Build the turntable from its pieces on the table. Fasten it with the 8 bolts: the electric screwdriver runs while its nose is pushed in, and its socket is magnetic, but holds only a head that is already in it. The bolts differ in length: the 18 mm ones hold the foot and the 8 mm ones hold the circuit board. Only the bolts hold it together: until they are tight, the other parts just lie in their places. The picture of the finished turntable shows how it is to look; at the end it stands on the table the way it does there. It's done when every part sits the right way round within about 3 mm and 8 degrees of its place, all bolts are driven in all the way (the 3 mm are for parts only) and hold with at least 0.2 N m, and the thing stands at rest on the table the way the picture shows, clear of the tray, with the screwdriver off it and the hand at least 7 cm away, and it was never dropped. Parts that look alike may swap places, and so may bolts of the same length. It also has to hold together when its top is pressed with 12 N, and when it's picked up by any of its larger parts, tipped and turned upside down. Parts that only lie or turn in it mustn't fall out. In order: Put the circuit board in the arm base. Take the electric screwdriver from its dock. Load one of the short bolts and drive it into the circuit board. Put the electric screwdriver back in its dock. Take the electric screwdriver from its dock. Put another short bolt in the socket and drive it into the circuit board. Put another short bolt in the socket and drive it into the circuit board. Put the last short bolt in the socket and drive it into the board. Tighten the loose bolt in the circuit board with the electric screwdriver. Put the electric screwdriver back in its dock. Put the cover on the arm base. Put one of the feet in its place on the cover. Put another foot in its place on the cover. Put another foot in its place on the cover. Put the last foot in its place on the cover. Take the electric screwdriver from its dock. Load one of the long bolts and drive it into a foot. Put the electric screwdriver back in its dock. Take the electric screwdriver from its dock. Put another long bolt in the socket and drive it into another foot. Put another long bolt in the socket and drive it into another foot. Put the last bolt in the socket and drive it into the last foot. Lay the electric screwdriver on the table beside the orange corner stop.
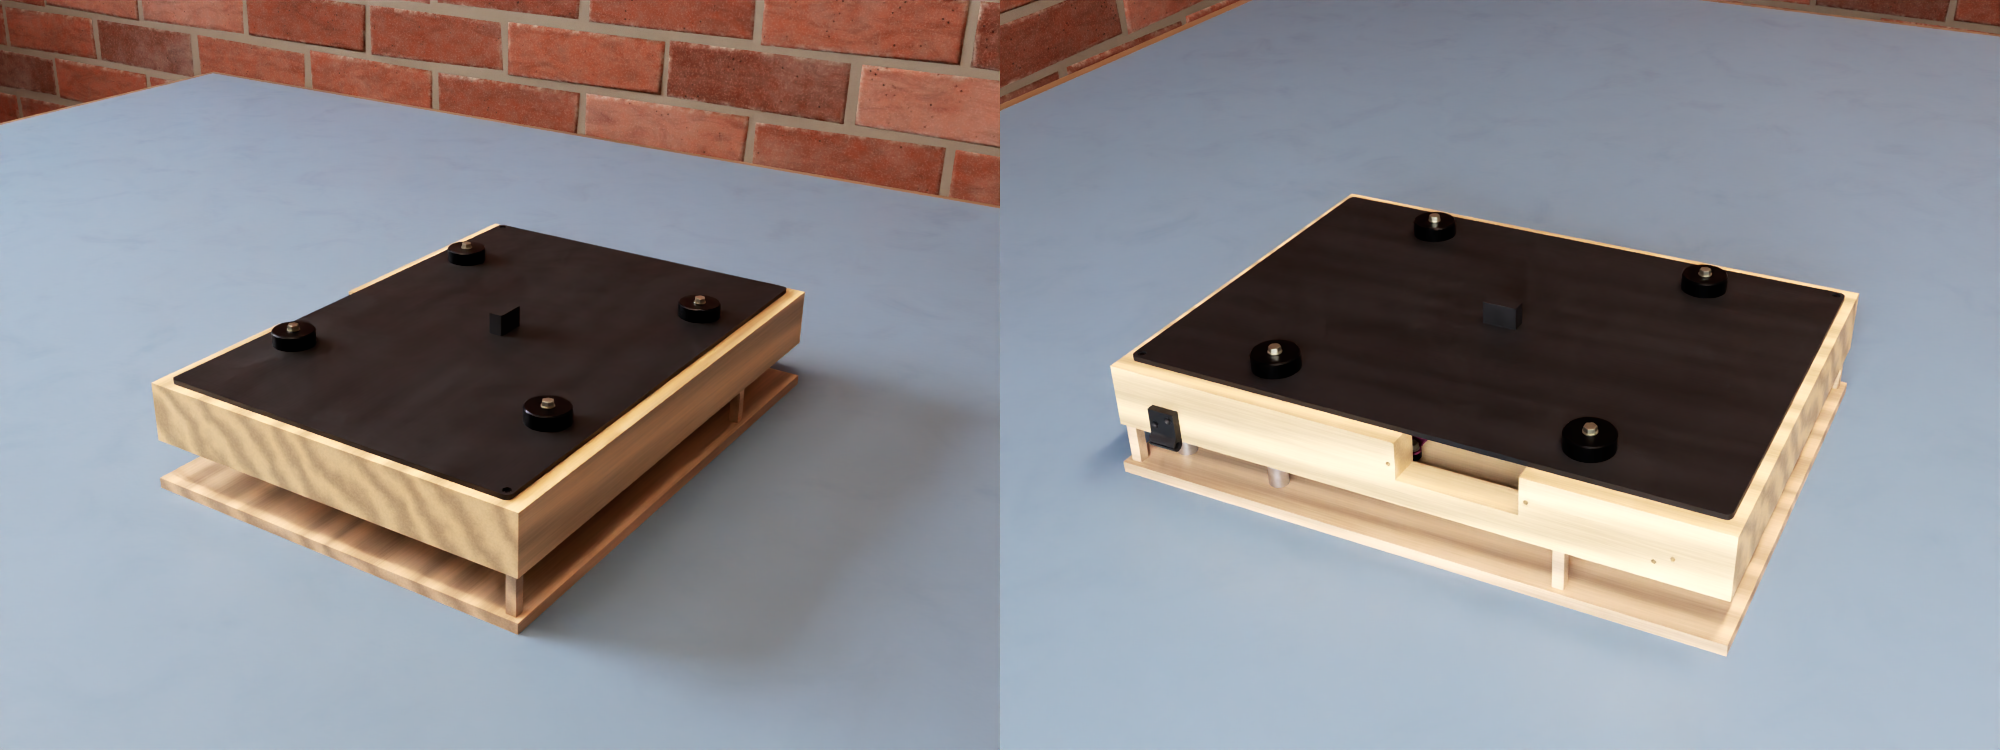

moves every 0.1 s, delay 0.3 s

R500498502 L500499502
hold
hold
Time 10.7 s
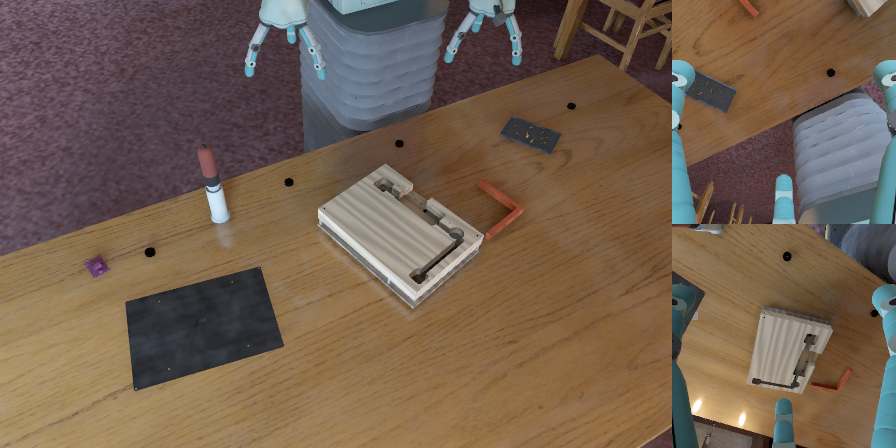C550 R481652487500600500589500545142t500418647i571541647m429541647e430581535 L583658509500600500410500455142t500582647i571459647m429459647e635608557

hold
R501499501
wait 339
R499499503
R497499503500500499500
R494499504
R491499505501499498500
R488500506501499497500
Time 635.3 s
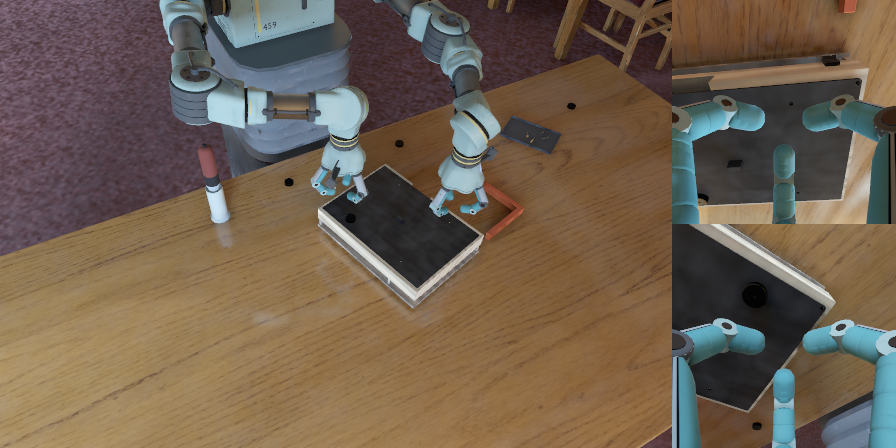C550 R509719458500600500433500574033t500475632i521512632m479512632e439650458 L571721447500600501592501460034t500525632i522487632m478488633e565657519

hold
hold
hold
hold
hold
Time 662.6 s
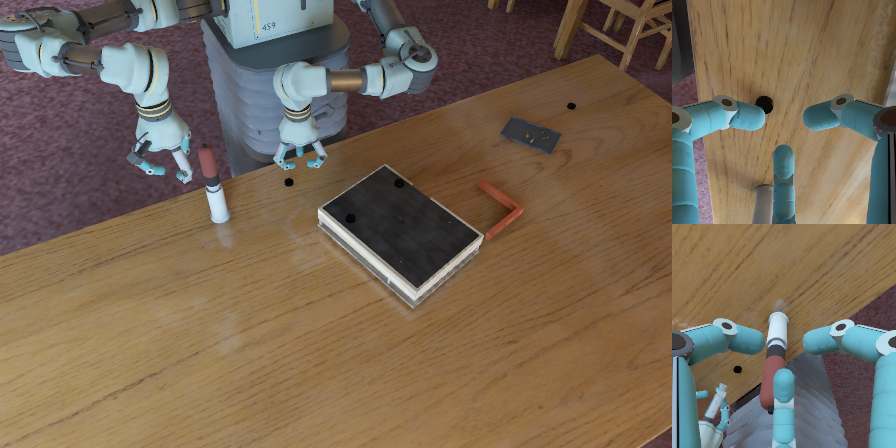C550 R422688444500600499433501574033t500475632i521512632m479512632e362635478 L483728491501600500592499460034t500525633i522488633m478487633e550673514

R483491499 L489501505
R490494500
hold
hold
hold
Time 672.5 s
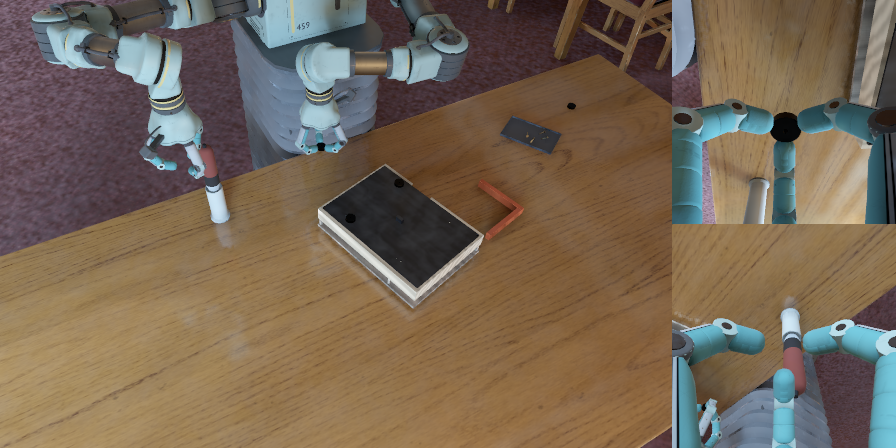C550 R431683443500600499433500574033t500475632i521512632m479512632e376635484 L497717492501600501592500460021t500520632i516491632m485492632e564661509

L513487494
L524492487
L538499478
L549504471
L555505467
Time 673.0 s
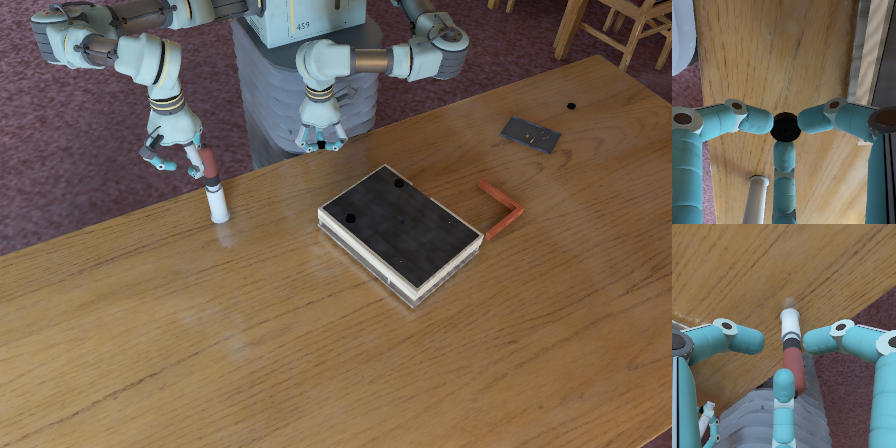C550 R431683443500600499433500574033t500475632i521512632m479512632e376635484 L497714492501600500592500460021t500520632i516491632m485492632e565659509

L557504466
L557504466
L557504466
L558506466
L558506465
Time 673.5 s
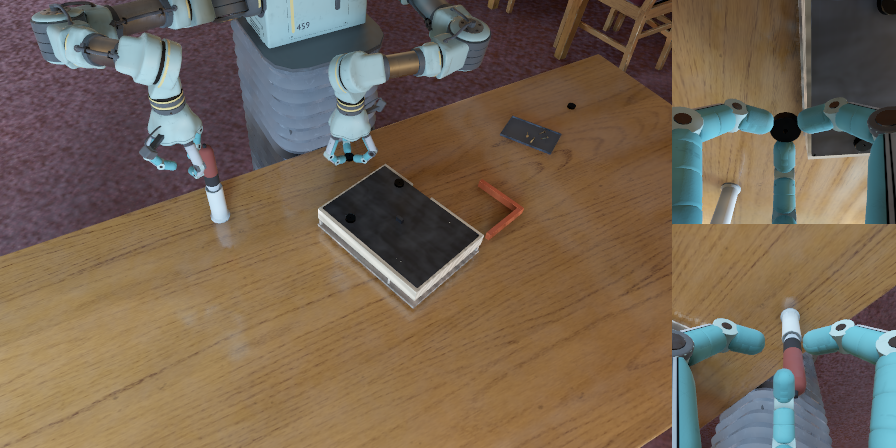C550 R431683443500600499433500574033t500475632i521512632m479512632e376635484 L515716480500600501592500460021t500520632i516491632m485492632e577657514

L558507465
L557507466
L556506467
L554505469
L550505472
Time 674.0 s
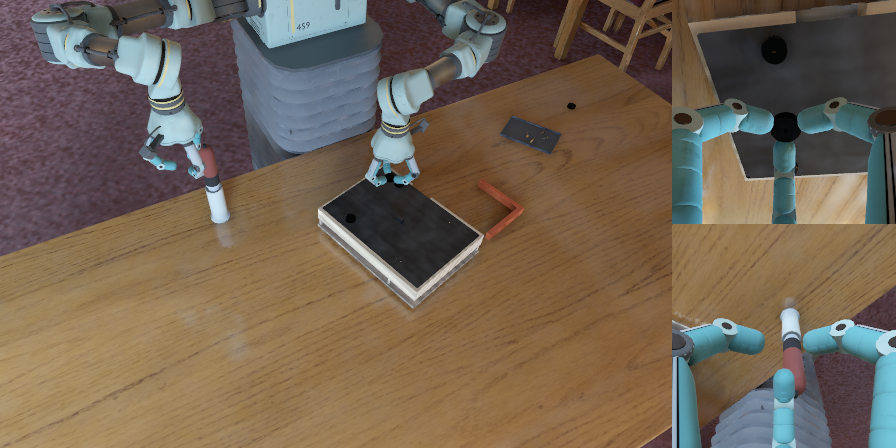C550 R431683443500600499433500574033t500475632i521512632m479512632e375635484 L538718466500600501592500460021t500520632i516491632m485492632e586656518

L546505476499500500500
L540504480
L534503483t500499500
L526501486
L520500490
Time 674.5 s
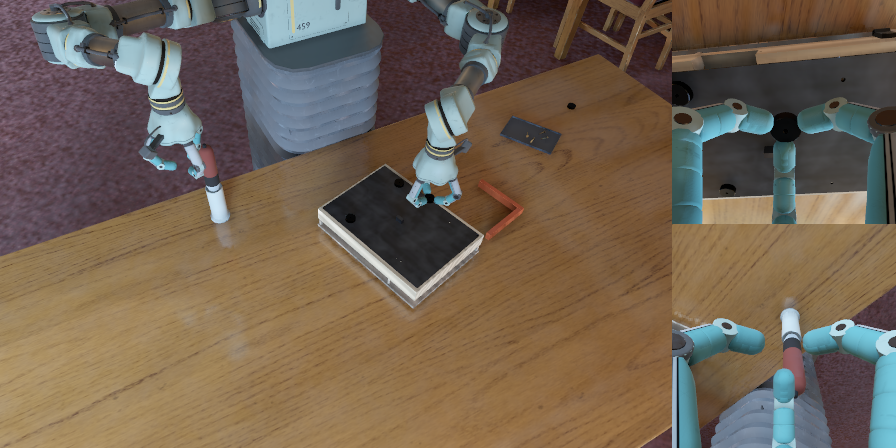C550 R431683443500600499433500574033t500475632i521512632m479512632e375635484 L560721453500600501592500460021t500520632i516491632m485492632e586655519

L512500494
hold
hold
hold
hold
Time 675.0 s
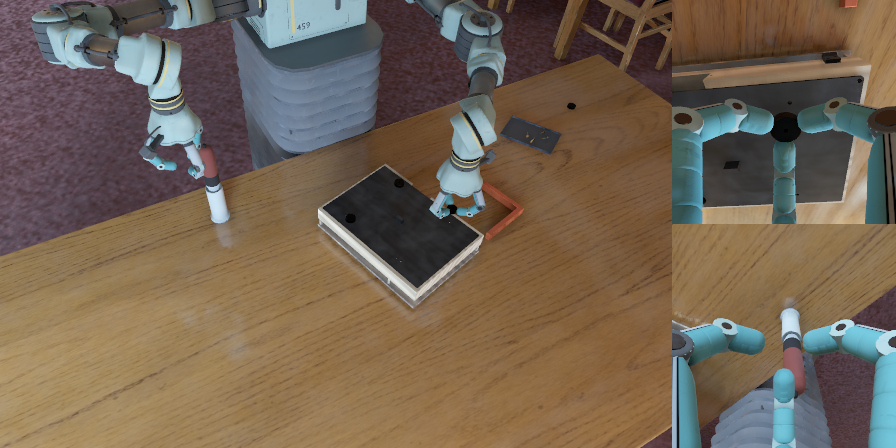C550 R431683443500600499433500574033t500475632i521512632m479512632e375635485 L570722447500600501592500460021t500521633i516491632m485492632e583656517

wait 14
Li499501499
hold
hold
hold
hold
hold
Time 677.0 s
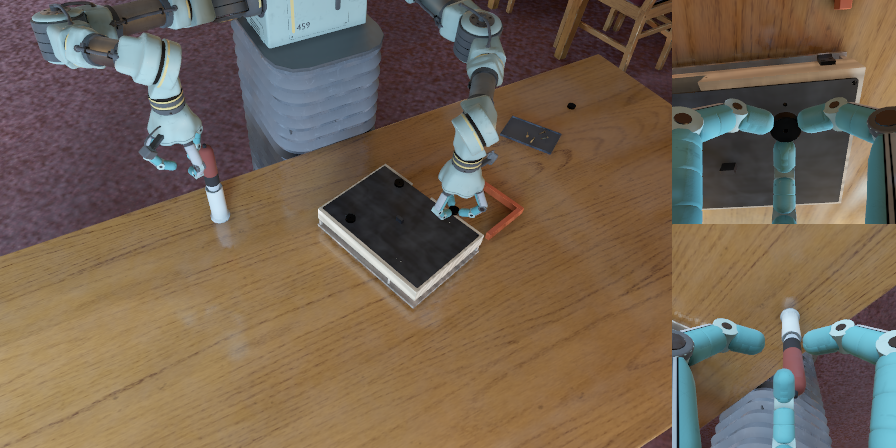C550 R431683443500600499433500574033t500475632i521512632m479512632e375635485 L571723446500600500592500460021t500521633i516491632m485492632e583656517

hold
L500502501
L500510501
L499518501
L499521501i499501500
L498519501t500498499
L498514501
L499509501
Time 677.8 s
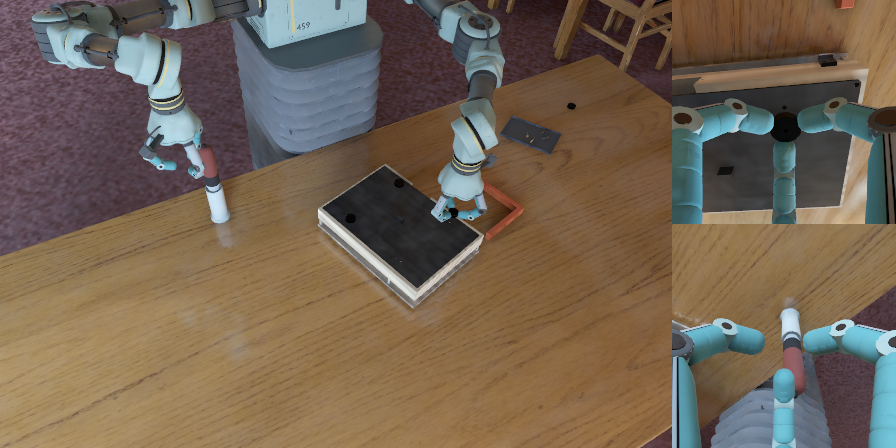C550 R431683443500600499433500574033t500475632i521512632m479512632e375635485 L571725446500600500592500460021t500521633i516491632m485492632e582657516

hold
hold
hold
L500499502i498501499
hold
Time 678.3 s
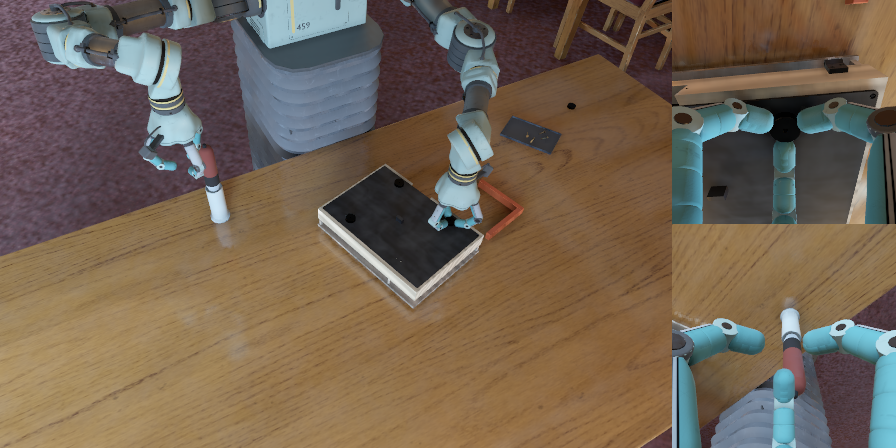C550 R431683443500600499433500574033t500475632i521512632m479512632e375635485 L570731446500600500592500460021t500520632i516491633m485492632e580661516

hold
Lt500499500i499501500
Lt500499500i500501500m501500500
Lt500502500i503499500m497498500
Lt500506500i506496500m493496500
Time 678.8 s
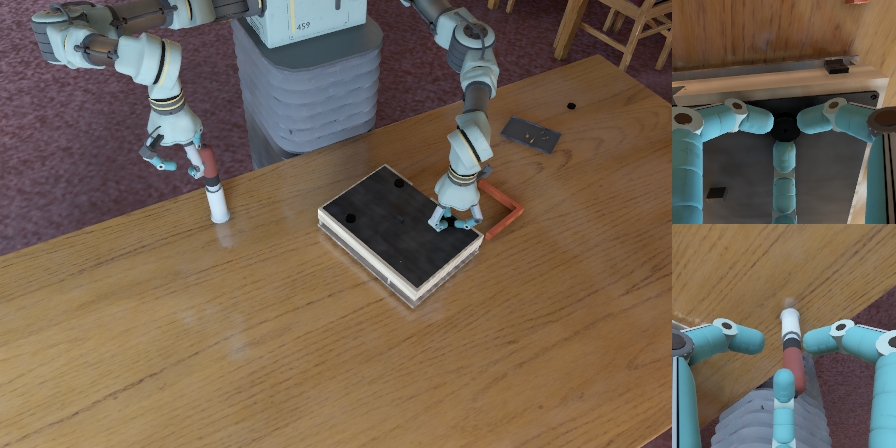C550 R431683443500600499433500574033t500475632i521512632m479512632e375635485 L570732446500600500592500460021t500520632i516491633m485492632e580661516

Lt500505500
hold
Lm498499501
Lm499499501
hold
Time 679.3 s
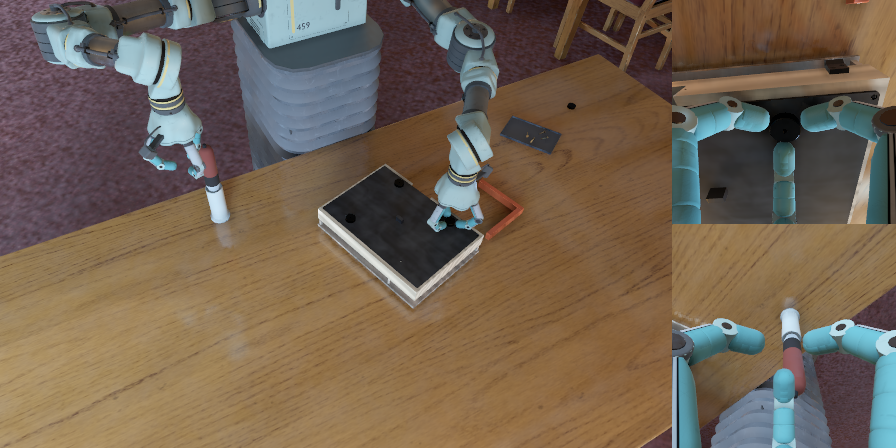C550 R431683443500600499433500574033t500475632i521512632m479512632e375635484 L570732446500600500592500460030t500524632i520489632m481489632e580661516

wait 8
L500498502
L501493502
L501487502
L501478502
L500473503
L500471502
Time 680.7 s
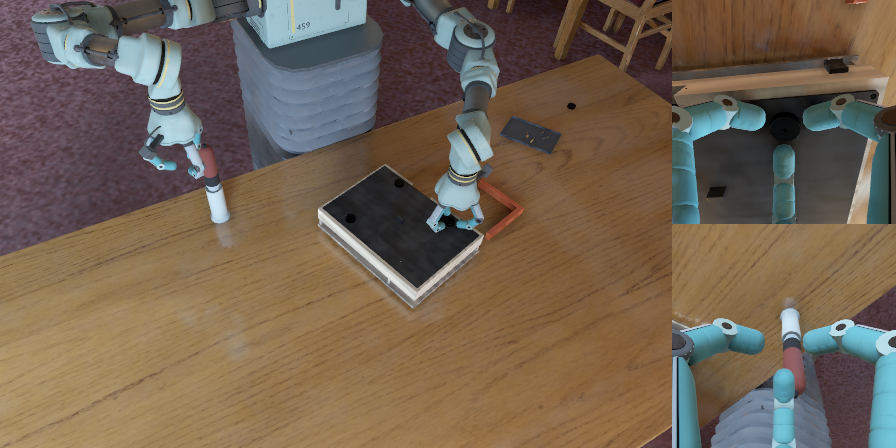C550 R431683443500600499433500574033t500475632i521512632m479512632e375635485 L570731446500600500592500460034t500525632i522488633m479488633e580661516

L500472502
L500478502
L501482502
hold
hold
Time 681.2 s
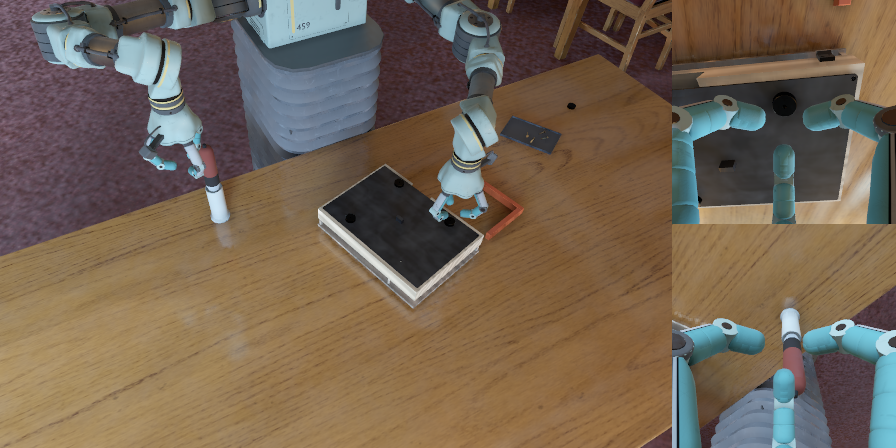C550 R431683443500600499433500574033t500475632i521512632m479512632e375635485 L570721446500600500592500460034t500525632i522488633m479488633e582655516

hold
L500498502
hold
hold
hold
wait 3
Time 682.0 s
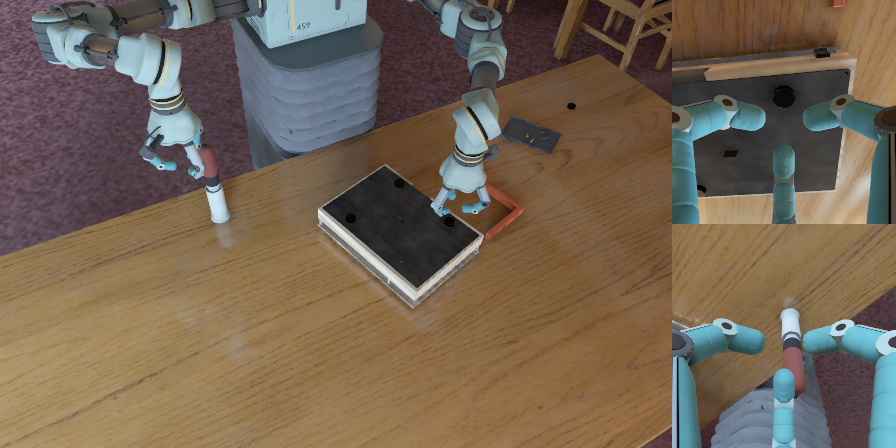C550 R431683443500600499433500574033t500475632i521512632m479512632e375635484 L571718446500600500592500460034t500525632i522488633m479488633e582652516

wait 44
L504497506
L509495512
L519496523
L529498534e539504527
L538501544
L544502551
L546502553
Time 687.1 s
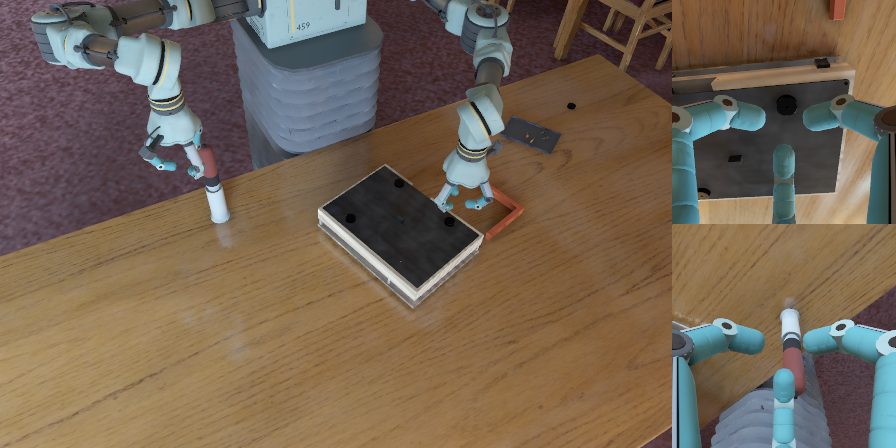C550 R431683443500600500433500574033t500475632i521512632m479512632e375635485 L574717449500600500592500460034t500525632i522488633m479488633e586652518

L547502554
L548503554
L549503554
L549504554
L549505554
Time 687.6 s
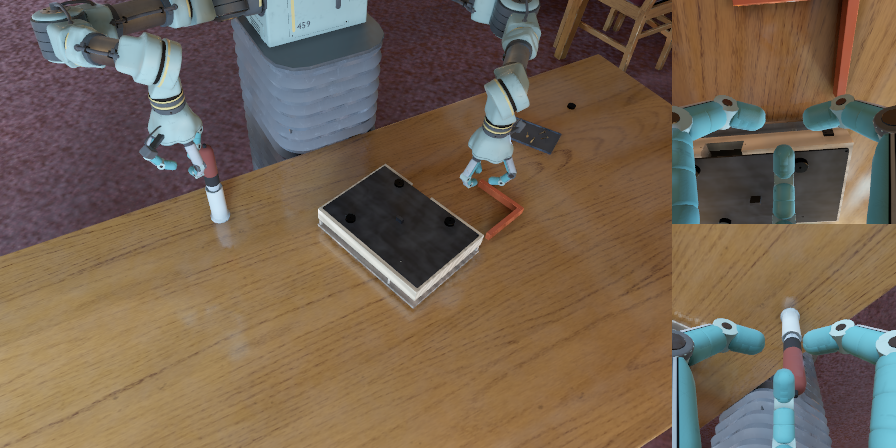C550 R431683443500600499433500574033t500475632i521512632m479512632e375635485 L591718469500600500592499460034t500525632i522488633m479488633e607653536

L548506553
L547506552
L547505552
L546505554
L547506555
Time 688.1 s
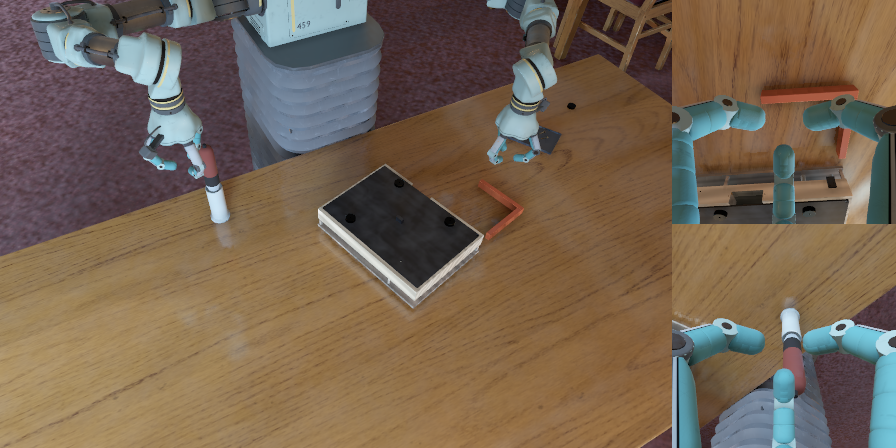C550 R431683443500600499433500574033t500475632i521512632m479512632e375635485 L611721490500600500592500460034t500525632i522488633m479488633e621654558

L547507555
L548506554
L547505554
L547504554
L548504554
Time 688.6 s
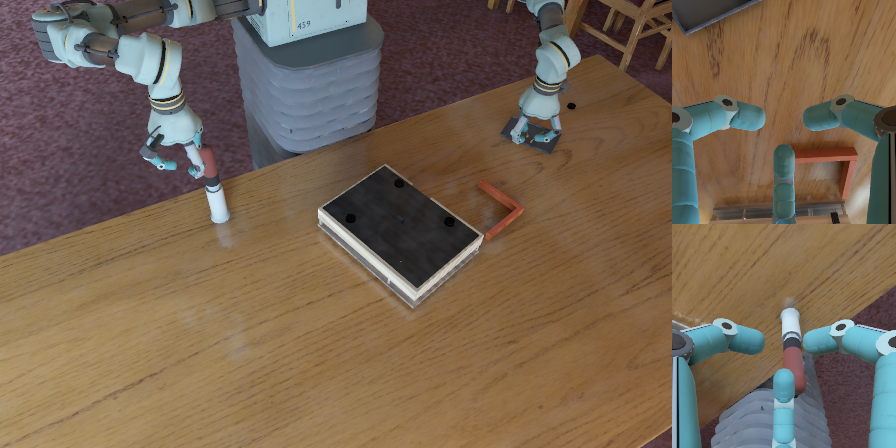C550 R431683443500600499433500574033t500475632i521512632m479512632e375635485 L630723511500600500592500460034t500525632i522488633m479488633e627654580

L548503555
L548503555
L547503556
L546503556
L546503555
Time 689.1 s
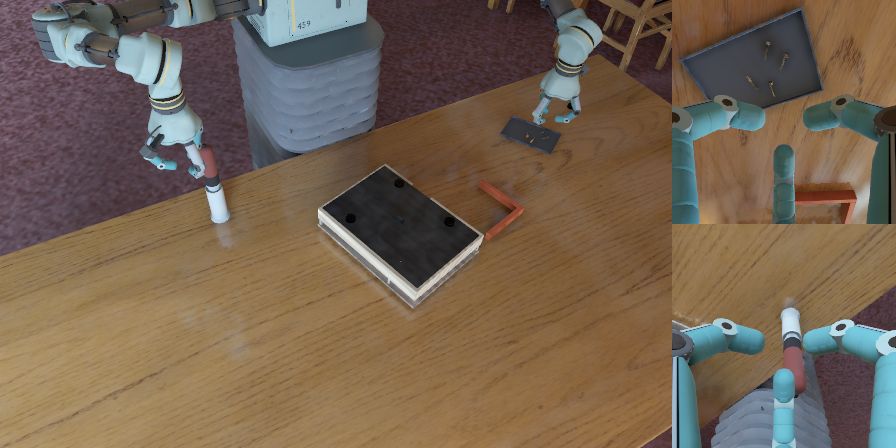C550 R431683443500600499433500574033t500475632i521512632m479512632e375635484 L650726533500600500592500460034t500525632i522488633m479488633e629653598

L546503553
L544503549
L540503545
L534502539
L529501534
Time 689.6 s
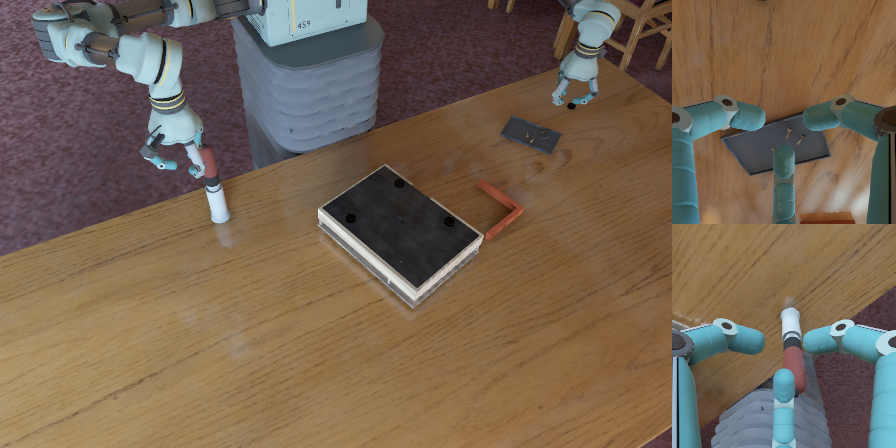C550 R431683443500600499433500574033t500475632i521512632m479512632e375635484 L669727555500600500592500460034t500525632i522488633m479488633e628653610

L523501527
L519501521
L513500514
L507499508
hold
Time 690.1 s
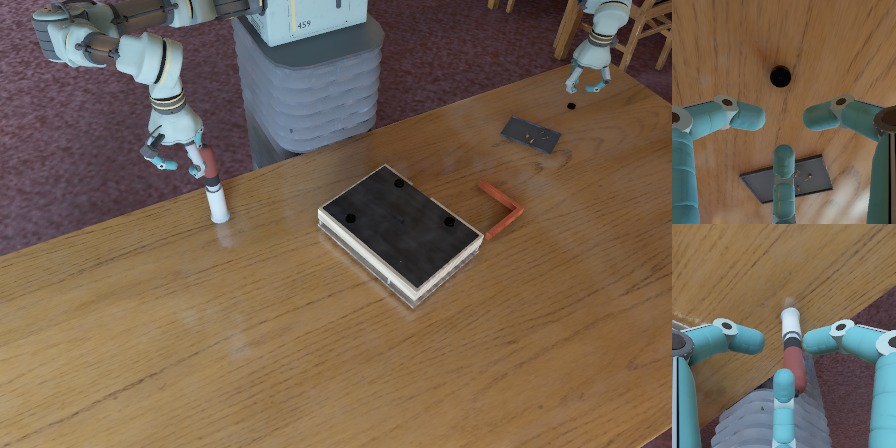C550 R431683443500600499433500574033t500475632i521512632m479512632e375635484 L681729568500600500592500460034t500525632i522488633m479488633e627654612

hold
hold
hold
hold
hold
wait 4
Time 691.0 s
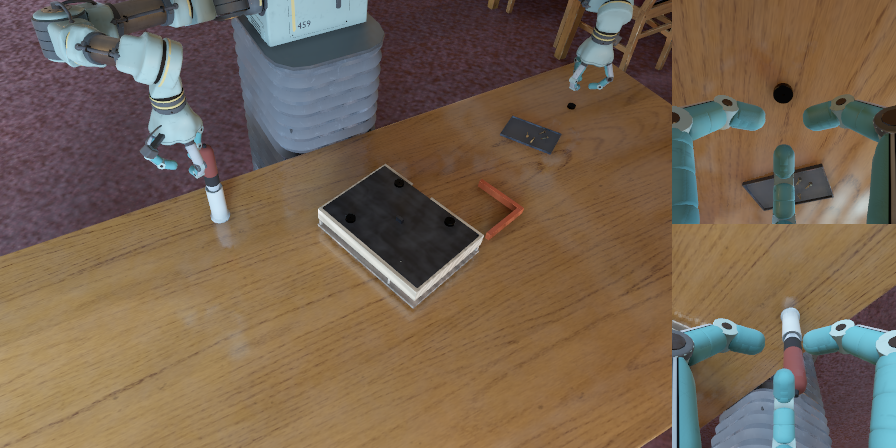C550 R431683443500600499433500574033t500475632i521512632m479512632e375635484 L685729572500600500592500460034t500525632i522488633m479488633e627654611

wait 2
L498506501
L498516500
L497528500
L497534500
L496534501
L497530501
L497523501
L498518501
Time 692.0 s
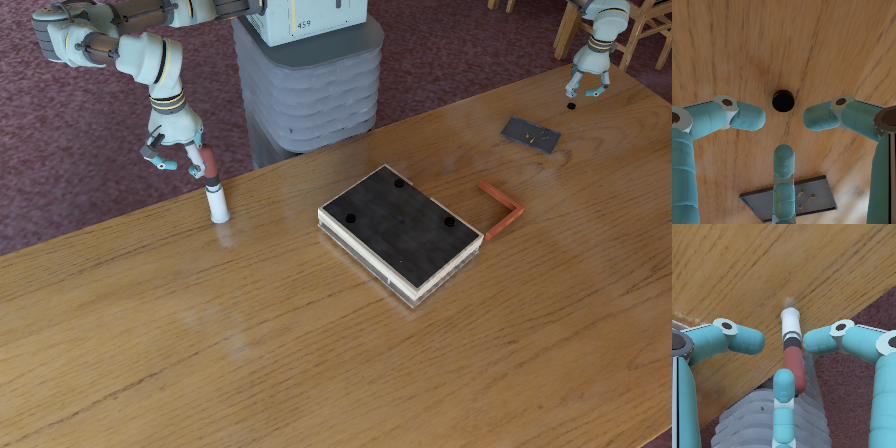C550 R431683443500600499433500574033t500475632i521512632m479512632e375635484 L684736571500600500592500460034t500525632i522488633m479488633e627657609

L499512502
hold
hold
hold
hold
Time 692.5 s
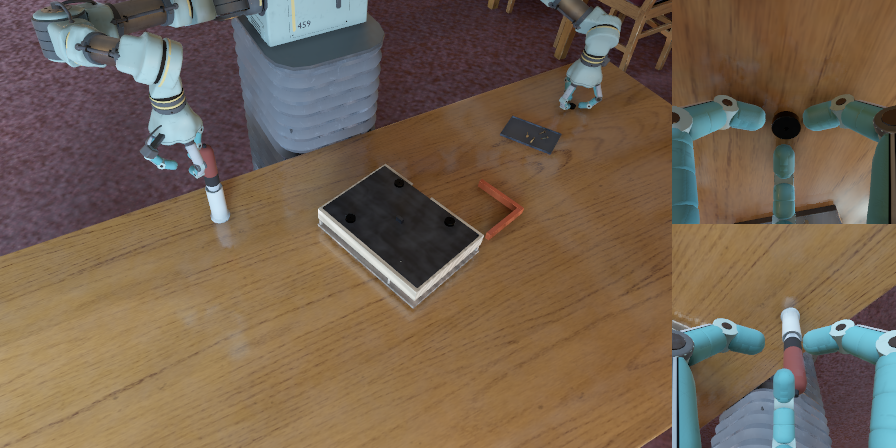C550 R431683443500600499433500574033t500475632i521512632m479512632e375635484 L683747572500600500592500460034t500525632i522488633m479488633e627662607

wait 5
L499500500
L499501500
L498503500
L498503500
L499504501
L499503501t500495500i496502500m504502500
hold
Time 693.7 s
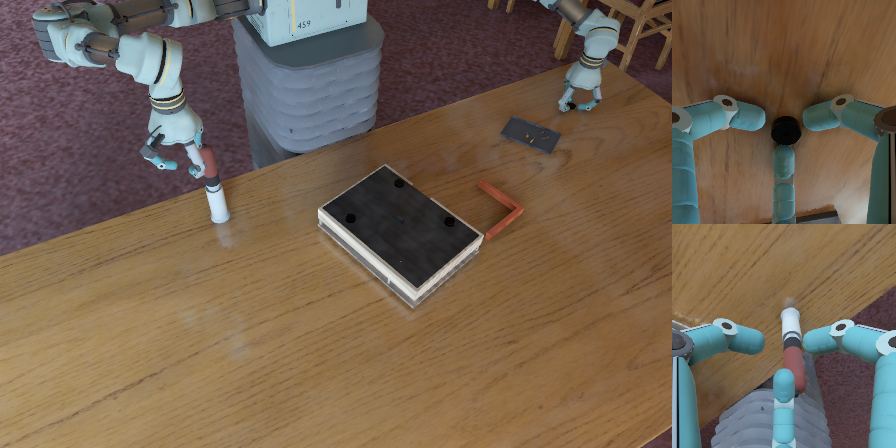C550 R431683443500600499433500574033t500475632i521512632m479512632e375635484 L684748572500600500592500460034t500525632i522488632m479487632e627662606

hold
Lt500497501i496502501m504502501
hold
Lt500497501i496502501m504502501
Lt500496500i496502500m504503500
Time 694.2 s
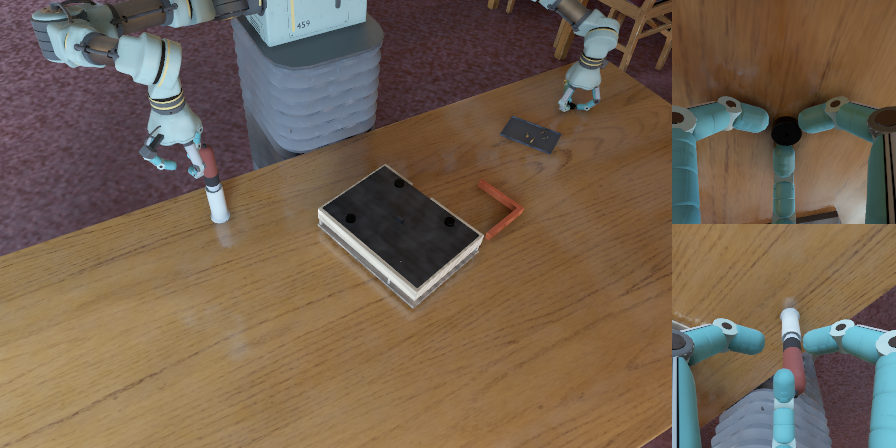C550 R431683443500600499433500574033t500475632i521512632m479512632e375635484 L683748572501600500592499460027t500521632i519489632m481489632e627663606

Lt500501500i496502500m500501500
Lt500500499i499500499m501501499
Li498501499m502501499
hold
Lt500499500
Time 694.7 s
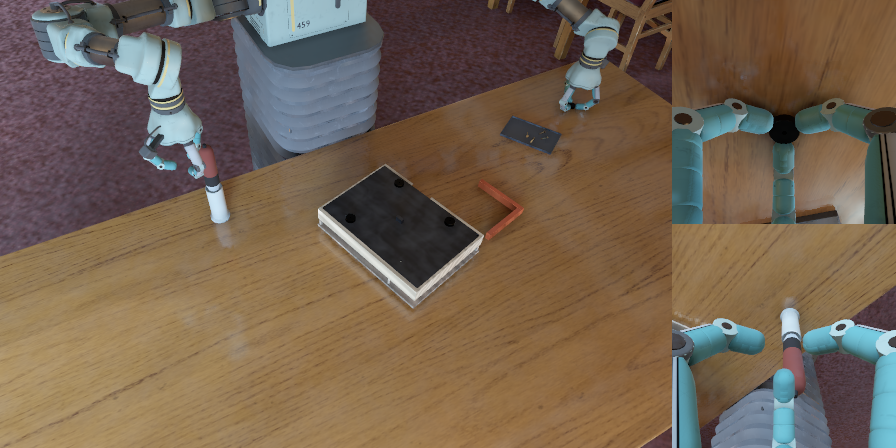C550 R431683443500600499433500574033t500475632i521512632m479512632e375635484 L683748572501600500592499460021t500519633i516491633m484490633e627662606

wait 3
L499498501
L500491501
L500481501
L501469501
L499458501
L498451500
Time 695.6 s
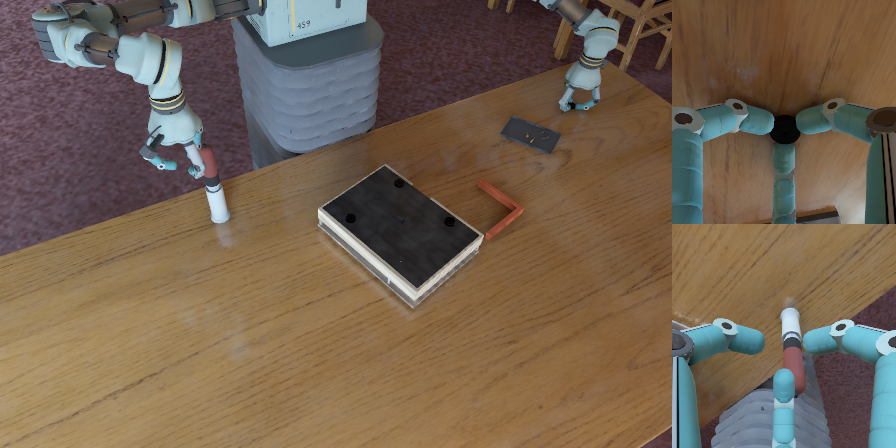C550 R431683443500600499433500574033t500475632i521512632m479512632e375635484 L683748572500600500592500460021t500519632i516491632m484490632e627662606

L497449500
L498452500
L499457500
L499463500
L499471500m502502499
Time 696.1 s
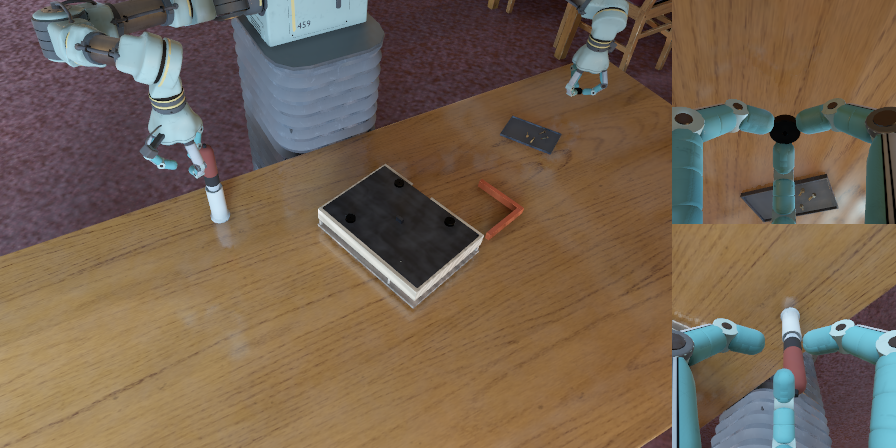C550 R431683443500600499433500574033t500475632i521512632m479512632e375635484 L684732572501600500592499460021t500519632i516491632m484490633e627655612

L498478500
L498485501
hold
Li499501499
hold
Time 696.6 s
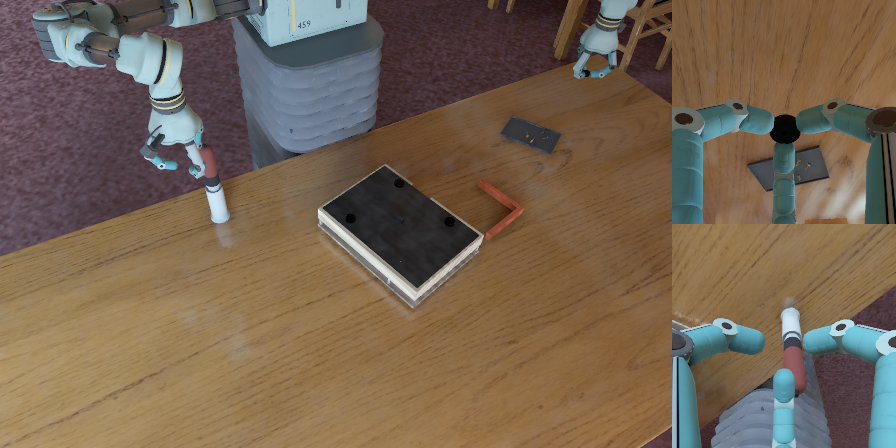C550 R431683443500600499433500574033t500475632i521512632m479512632e375635484 L683719572500600500592500460021t500519632i516491632m484491632e627651614

hold
hold
hold
hold
B499498500
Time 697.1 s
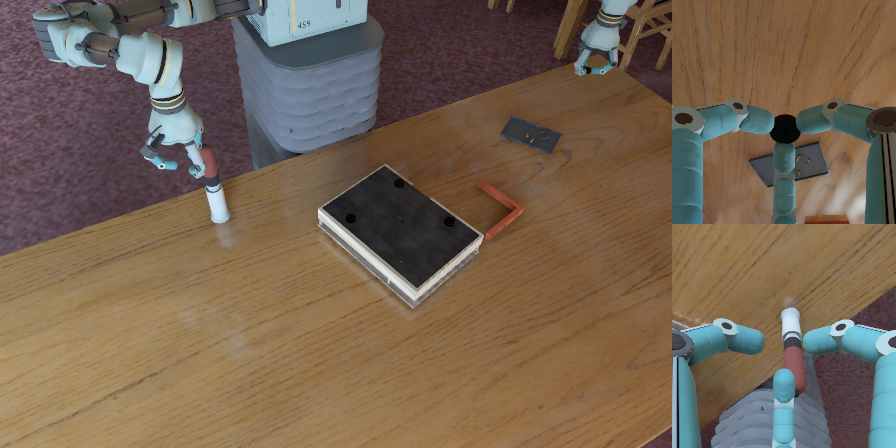C550 R431683443500600499433500574033t500475632i521512632m479512632e375635484 L683717572500600500592500460021t500519632i516492632m484491632e627651615

B495490500
L499498500 B489476500
B482461500
B477451500
B475448500
B477451500
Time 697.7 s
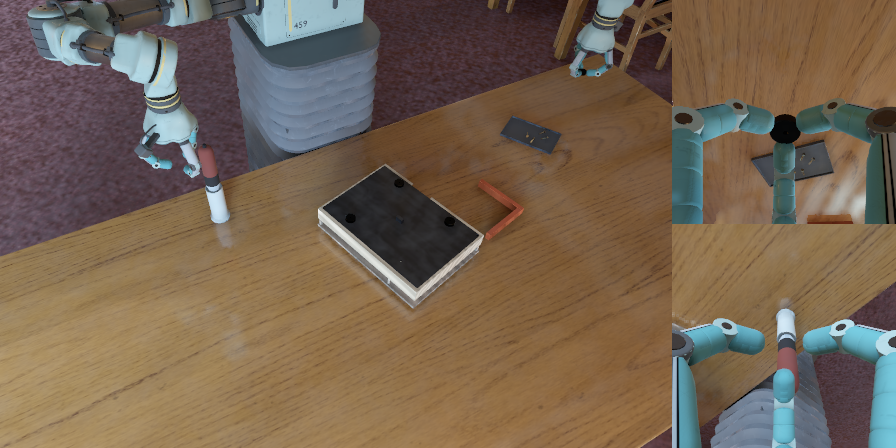C550 R427683443499600499433500574033t500475632i521512632m479512632e371635484 L679719572499600500592501460021t500519632i516492632m484491632e623651615

B481460500
B488474500
B495489499
B499498491
L503502501 B500501477
